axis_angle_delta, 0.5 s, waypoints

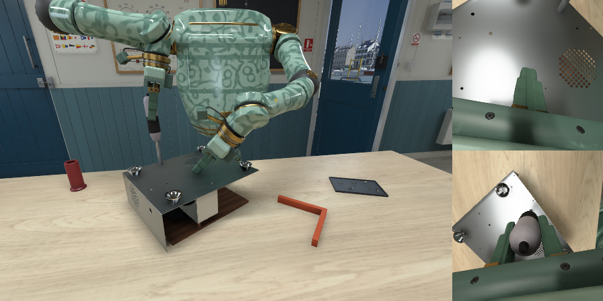R 379 -241 255, 7 -19 -98, -99 -14 -4, 31. L 464 -126 121, -22 -62 -76, -94 35 -1, 0. Base. Camera 980 -120 364, -93 13 -35, 14 99 -1

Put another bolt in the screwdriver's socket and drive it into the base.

right position: 0.1 -0.1 0.0; rotation: -0.79 0.61 0.04 0.1; gripper: 2.1
left position: 0.1 -0.2 0.0
